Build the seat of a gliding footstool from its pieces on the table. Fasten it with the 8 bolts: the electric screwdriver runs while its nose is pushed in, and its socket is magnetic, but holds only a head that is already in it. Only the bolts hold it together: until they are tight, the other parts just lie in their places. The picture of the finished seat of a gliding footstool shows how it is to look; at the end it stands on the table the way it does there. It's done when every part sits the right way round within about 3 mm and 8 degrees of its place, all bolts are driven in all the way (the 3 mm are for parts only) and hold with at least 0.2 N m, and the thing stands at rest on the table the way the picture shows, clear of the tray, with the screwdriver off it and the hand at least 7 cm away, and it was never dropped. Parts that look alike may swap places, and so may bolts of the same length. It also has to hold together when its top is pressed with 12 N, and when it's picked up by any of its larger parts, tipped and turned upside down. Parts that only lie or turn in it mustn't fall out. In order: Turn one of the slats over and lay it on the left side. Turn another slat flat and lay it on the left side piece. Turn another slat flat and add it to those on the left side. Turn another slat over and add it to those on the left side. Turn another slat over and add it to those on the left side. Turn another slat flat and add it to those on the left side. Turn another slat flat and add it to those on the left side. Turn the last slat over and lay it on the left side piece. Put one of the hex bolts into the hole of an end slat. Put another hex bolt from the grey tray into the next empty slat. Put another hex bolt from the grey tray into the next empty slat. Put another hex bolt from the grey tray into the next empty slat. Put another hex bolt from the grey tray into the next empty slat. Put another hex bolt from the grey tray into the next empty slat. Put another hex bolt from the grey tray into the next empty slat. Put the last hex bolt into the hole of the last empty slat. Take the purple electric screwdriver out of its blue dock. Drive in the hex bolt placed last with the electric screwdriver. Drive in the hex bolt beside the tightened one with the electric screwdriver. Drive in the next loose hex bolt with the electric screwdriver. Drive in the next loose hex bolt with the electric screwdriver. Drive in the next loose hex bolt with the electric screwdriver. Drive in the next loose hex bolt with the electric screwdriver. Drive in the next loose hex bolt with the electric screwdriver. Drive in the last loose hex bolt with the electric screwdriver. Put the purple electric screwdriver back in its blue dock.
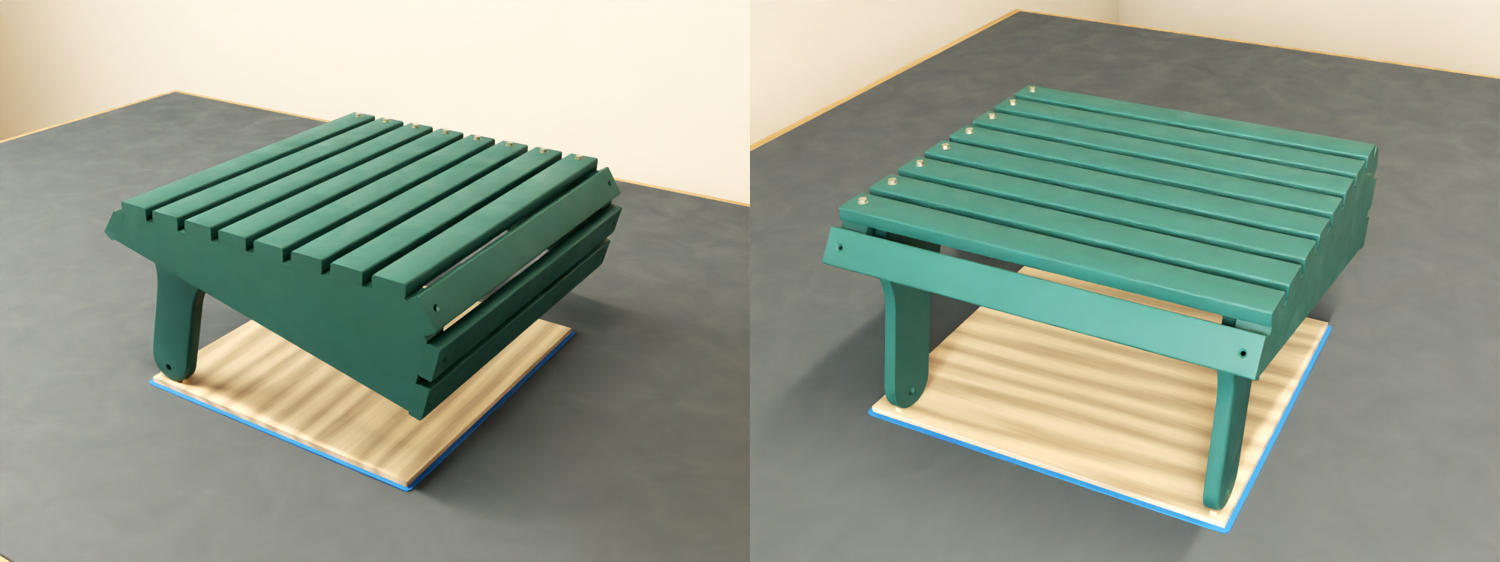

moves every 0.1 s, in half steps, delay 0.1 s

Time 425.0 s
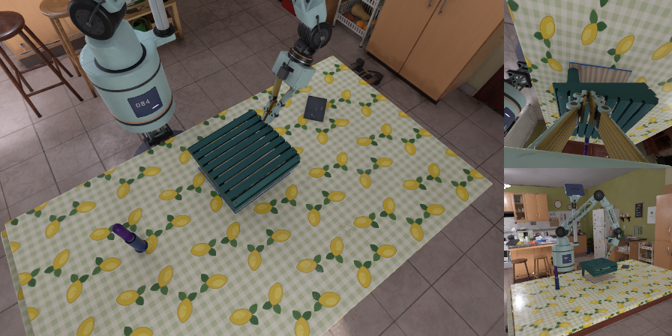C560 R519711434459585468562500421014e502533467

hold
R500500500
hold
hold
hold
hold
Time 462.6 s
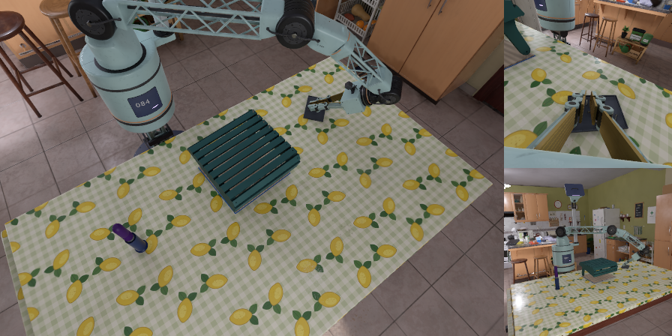C560 R578751481429562532542501591013e539636465

R500514500
R500510500
R498506500
hold
R498504500
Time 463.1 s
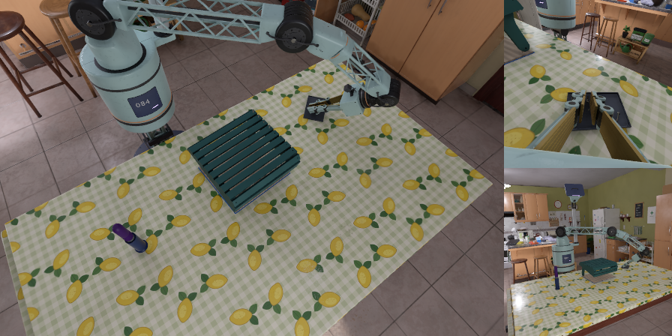C560 R578753481428562532541500591013e538639465

hold
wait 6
R498504500500498500494
R498504500500498500494
R498502500500500500494
R500502500500500500493
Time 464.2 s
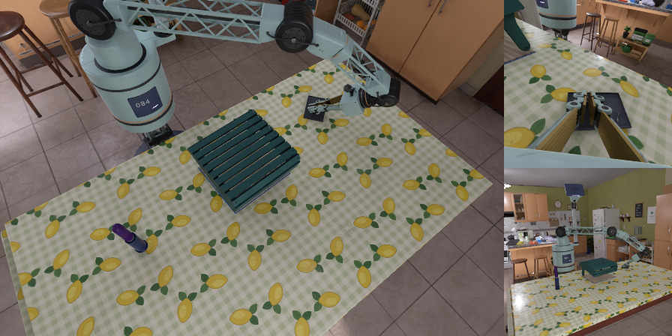C560 R578753480428562532541500591006e539638465

hold
hold
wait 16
R498498500
R498484500
R498464498498504500500
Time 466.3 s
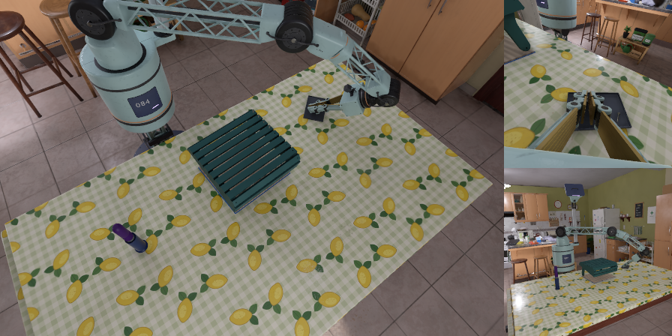C560 R577753480428562532541500591006e539637465

R497440494494508499500
R493424489490514499500
R491420487482524496500
R490422485478530498500
R488424483476532497500
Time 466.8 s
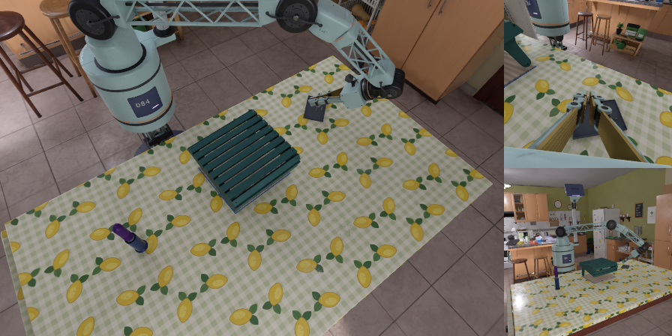C560 R575735478434566536554509584006e536607461

R488424483474534497500
R486420484472536497500
R482424478470538497500
R475430467470540497500
R468436458470540497500
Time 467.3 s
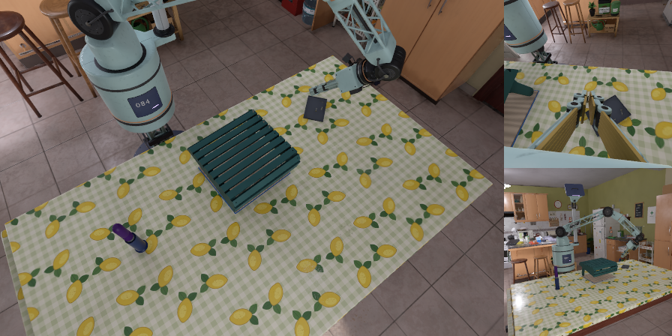C560 R571715473449577538579524556006e523570456

R459442449468542497500
R450450440464546496500
R443462430462548496500
R440472423460550498500
R438484419458550498500
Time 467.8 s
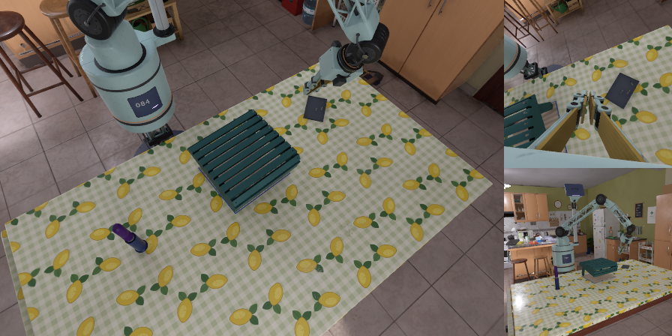C560 R557703458469590531595530507006e503538451

R436492421458550498500
R436498421458550500500
R440500421458550500500
R445500428460548500500
R451500432462544498500
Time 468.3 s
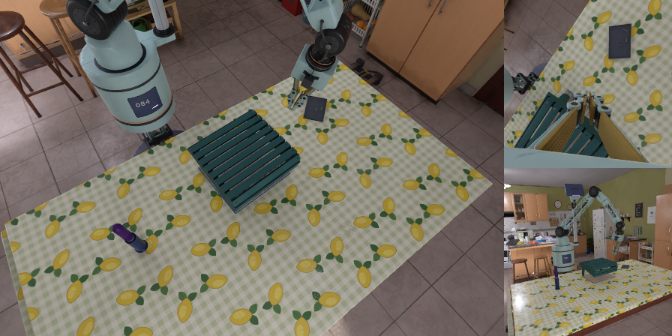C560 R542701439482597513587522456006e490524449

R451502432464540500500
R447500432468538501500
R450502436474528501500
R457502445484516502500
R472508463490506501500
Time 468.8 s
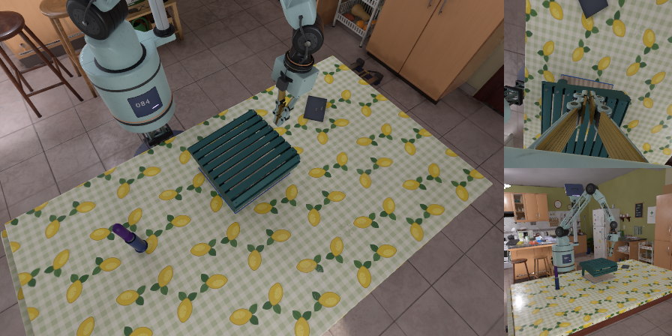C560 R528702421485599492564504424006e483517447

R484514480
R495514491496500502500
hold
hold
hold
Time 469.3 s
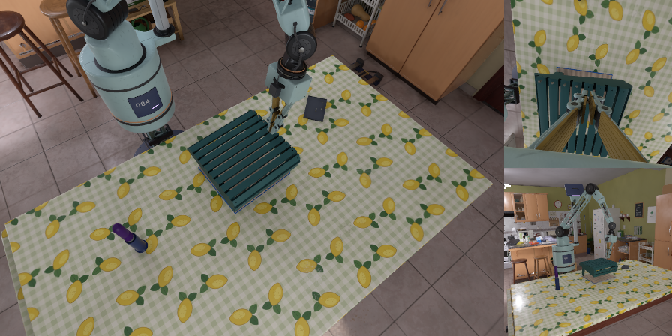C560 R523704415484598488562501421006e483518445

hold
R500500500
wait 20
R504502504
R513506511
R518510516
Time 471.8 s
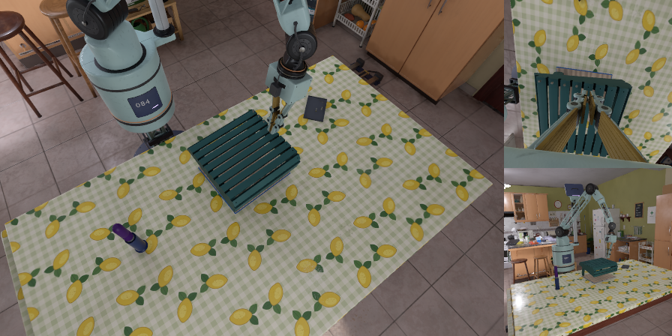C560 R524704416484598488562500422006e483518445

R518512516
R513512511
R507512507
R504510502
R504508502
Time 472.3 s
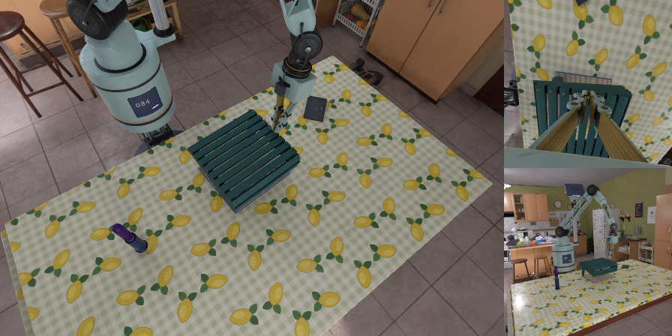C560 R528707419484598488562501422006e487521447

hold
R500504500
R500504500
hold
hold
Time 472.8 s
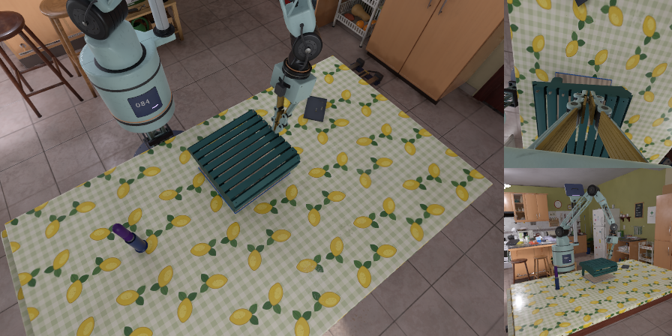C560 R528708419484598488562500422006e488522447

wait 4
R498504500
R496504498
hold
R498502498500500504500
R500500502493500509500
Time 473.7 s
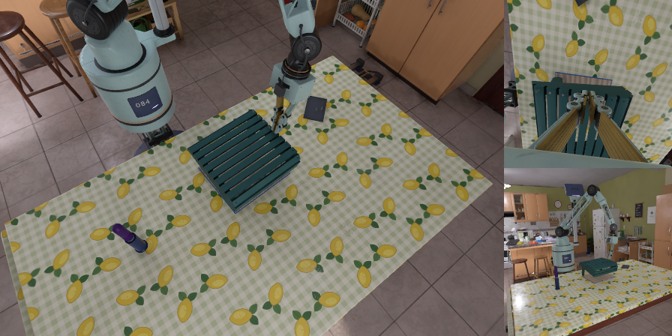C560 R527708419484598488562501422006e488522447

R502502502488500515500
R506506503484500516500
R506506503484500518500
R506506505484500518500
R506506505484500516500
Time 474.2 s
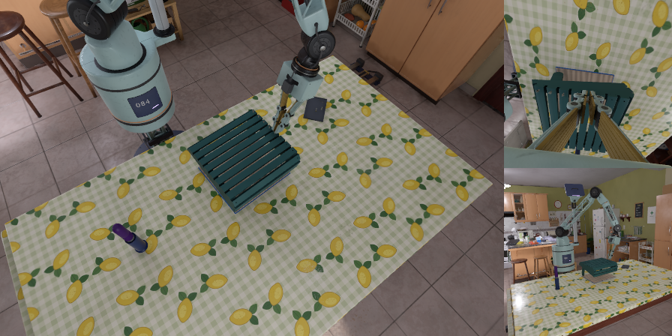C560 R529709420470593478562501421006e497530454

R504506504486498515500
R502504502489498513500
R504504502491500509500
R502504502493500505500
hold
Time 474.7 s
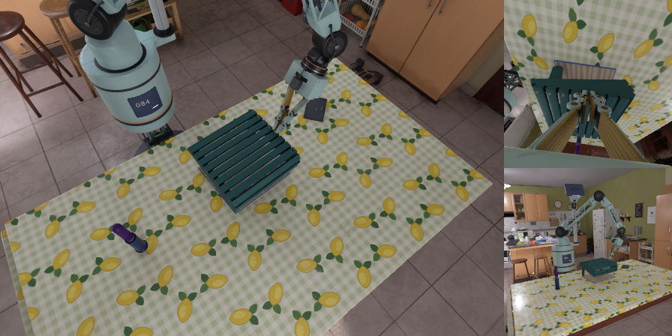C560 R529710421459586469561501421006e504537459

R500500500
hold
hold
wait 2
R500502500500500500514
R500504500
